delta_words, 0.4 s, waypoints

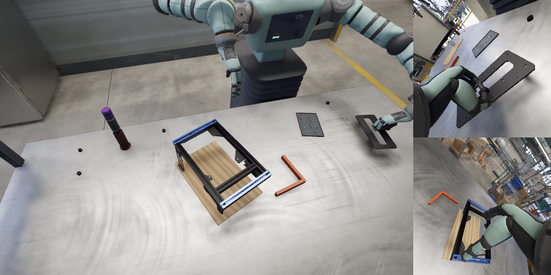R 68 420 572, 0 100 0, 20 0 -98, 81, tips 13 -10 103, 18 89 104, 3 89 105. L 710 701 594, 0 100 0, 100 0 3, 0, tips 15 -29 90, 16 -45 92, 6 -37 56. Base. Camera 744, -3 77 64, 100 4 0

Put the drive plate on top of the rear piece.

R right 0 tipaway 0 L left 1 up 150 near 1 open 1t500498499i500503498m500500501 B500500500
